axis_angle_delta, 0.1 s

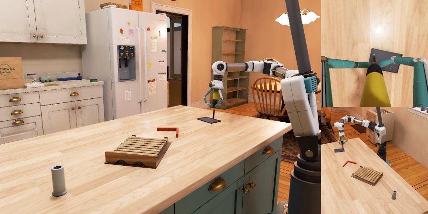R 626 -169 85, 4 11 -99, 84 -54 -3, 20, tips 0 -17 166, 15 7 166, -13 7 166. Base. Camera -200 1302 446, 65 -73 -20, -75 -66 -1

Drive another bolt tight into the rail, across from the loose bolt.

position: -0.5 -1.3 0.4; rotation: 0.65 0.02 -0.76 18.5; gripper: 0.5; thumb: 0.0 2.3 -1.6; index: -2.7 -1.8 -2.3; middle: 1.9 -1.2 -1.5
base: 0.0 0.0 0.0
